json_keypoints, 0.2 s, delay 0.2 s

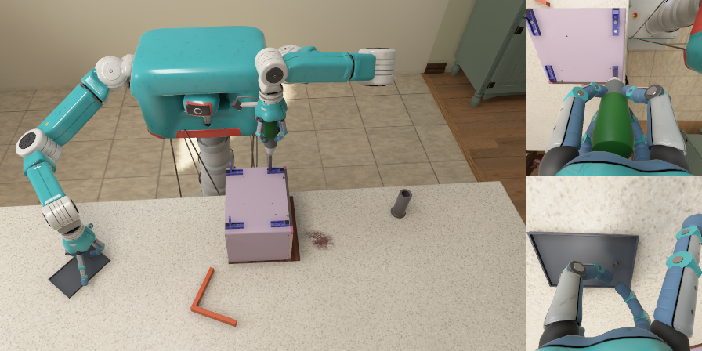R 517 -343 33, 0 0 -100, -14 99 0, 9, tips 0 -11 111, 97 0 108, 0 11 111, -95 0 110. L 334 201 318, 2 0 -100, -71 -71 -2, 27, tips 0 23 122, 21 0 123, 0 -18 122, -21 0 122. Base. Camera 1139 148 1088, -65 2 -76, 5 100 -1
{"right": {"points": [516.3, -343.4, 152.6, 518.6, -357.5, 32.6, 514.4, -328.6, 32.7], "thumb": [0.0, -11.4, 110.8], "index": [96.7, 0.0, 108.2], "middle": [0.0, 11.2, 110.8], "ring": [-94.9, 0.0, 109.8]}, "left": {"points": [331.6, 200.0, 437.6, 317.0, 183.8, 317.3, 350.5, 217.3, 318.0], "thumb": [0.0, 22.5, 121.8], "index": [20.8, 0.0, 122.6], "middle": [0.0, -18.2, 121.8], "ring": [-20.7, 0.0, 122.2]}, "base": [0.0, 0.0, 0.000]}

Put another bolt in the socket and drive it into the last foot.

{"right": {"points": [516.7, -343.3, 152.6, 519.0, -357.6, 32.6, 514.8, -328.4, 32.7], "thumb": [0.0, -11.3, 110.7], "index": [96.7, 0.0, 108.4], "middle": [0.0, 11.4, 111.0], "ring": [-96.0, 0.0, 108.8]}, "left": {"points": [332.3, 200.4, 433.5, 322.1, 189.4, 313.3, 345.1, 212.3, 313.6], "thumb": [0.0, -1.4, 108.9], "index": [-19.2, -4.0, 92.6], "middle": [2.0, 18.3, 92.4], "ring": [16.3, -4.0, 94.3]}}
